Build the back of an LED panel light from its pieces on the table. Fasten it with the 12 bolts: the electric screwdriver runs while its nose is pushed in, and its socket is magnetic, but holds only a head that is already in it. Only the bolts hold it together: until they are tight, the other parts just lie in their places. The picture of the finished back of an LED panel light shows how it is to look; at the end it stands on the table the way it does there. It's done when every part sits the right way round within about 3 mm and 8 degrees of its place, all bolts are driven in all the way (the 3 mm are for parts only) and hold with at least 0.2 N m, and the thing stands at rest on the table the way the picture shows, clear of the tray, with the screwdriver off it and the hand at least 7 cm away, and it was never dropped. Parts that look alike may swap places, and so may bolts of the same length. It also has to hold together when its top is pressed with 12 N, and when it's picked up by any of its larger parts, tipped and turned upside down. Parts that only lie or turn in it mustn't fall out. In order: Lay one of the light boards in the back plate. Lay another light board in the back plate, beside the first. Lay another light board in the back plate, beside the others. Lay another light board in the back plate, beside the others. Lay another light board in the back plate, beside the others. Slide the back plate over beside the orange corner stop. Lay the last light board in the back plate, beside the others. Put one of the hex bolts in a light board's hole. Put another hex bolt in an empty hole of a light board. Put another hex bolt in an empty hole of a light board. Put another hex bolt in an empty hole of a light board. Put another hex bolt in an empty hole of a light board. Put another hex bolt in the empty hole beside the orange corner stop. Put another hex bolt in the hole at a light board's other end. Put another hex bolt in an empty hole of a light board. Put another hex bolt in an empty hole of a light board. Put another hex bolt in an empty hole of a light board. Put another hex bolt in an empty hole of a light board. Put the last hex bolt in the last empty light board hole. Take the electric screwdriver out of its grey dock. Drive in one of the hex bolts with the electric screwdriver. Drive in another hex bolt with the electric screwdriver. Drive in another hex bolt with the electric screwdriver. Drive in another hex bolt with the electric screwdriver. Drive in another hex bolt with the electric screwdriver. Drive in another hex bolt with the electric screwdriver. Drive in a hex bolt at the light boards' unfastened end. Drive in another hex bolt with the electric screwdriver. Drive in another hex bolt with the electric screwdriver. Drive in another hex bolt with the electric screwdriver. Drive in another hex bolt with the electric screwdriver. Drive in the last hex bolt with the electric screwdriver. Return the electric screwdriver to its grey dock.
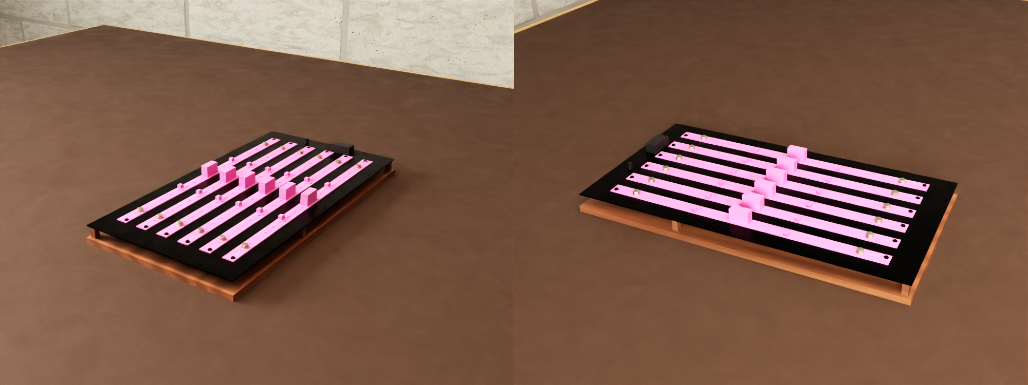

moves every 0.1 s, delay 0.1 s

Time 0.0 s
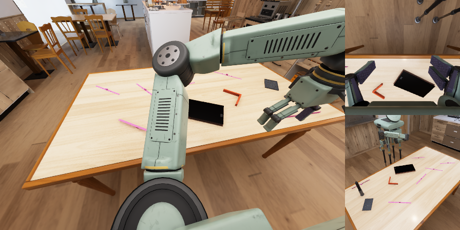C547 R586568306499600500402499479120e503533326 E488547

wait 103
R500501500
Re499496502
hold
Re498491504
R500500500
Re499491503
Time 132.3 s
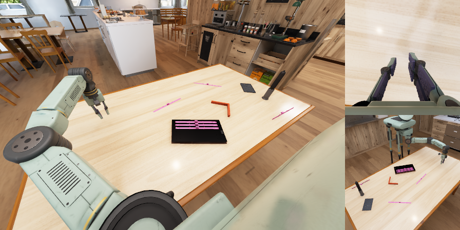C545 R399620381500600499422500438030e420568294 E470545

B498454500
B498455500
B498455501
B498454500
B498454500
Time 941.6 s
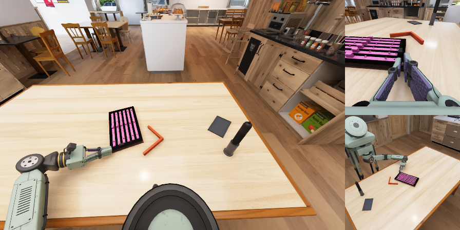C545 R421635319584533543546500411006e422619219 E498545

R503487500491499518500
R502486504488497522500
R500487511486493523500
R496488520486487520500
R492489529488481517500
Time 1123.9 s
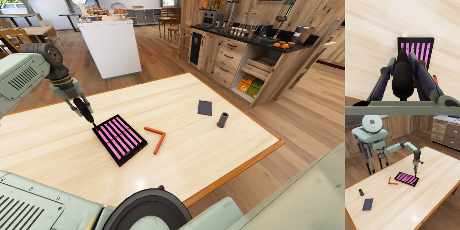C546 R391598349499600500568500573031e405549261 E474545

hold
hold
hold
hold
R500500501
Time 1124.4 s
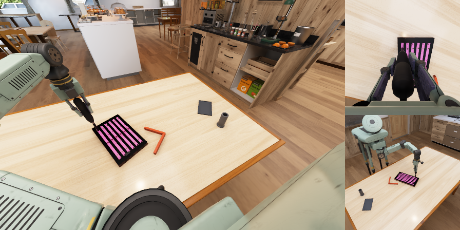C546 R391598349499600500568500573031e405549261 E474545

hold
hold
R500500500501500499500
hold
hold
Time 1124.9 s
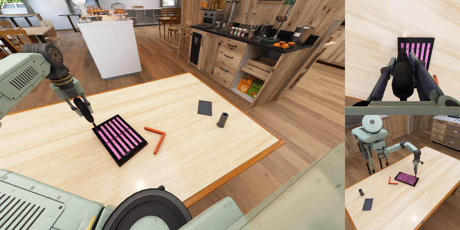C546 R390598349500600500568500573031e405550262 E474545

hold
hold
hold
hold
R501499500
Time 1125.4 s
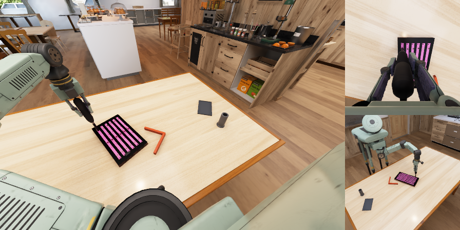C546 R390598350500600500568500573031e405550262 E474545

hold
hold
R500499500
R500500500
R500502500
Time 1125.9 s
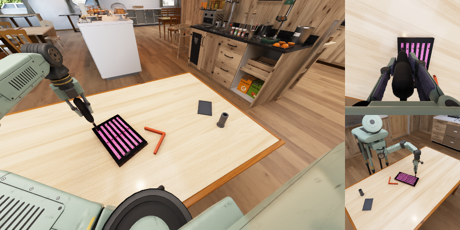C546 R391598349500600500568500573031e405550261 E474545

R500504500
R500506500
R500506500
hold
hold
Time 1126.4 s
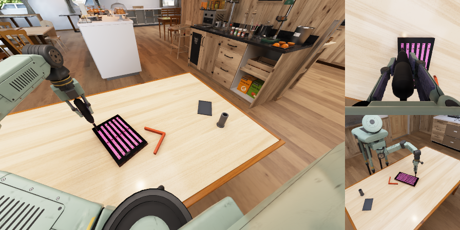C546 R390599349499600500568500573031e405550261 E474545

R500504500
hold
R501504500
hold
hold
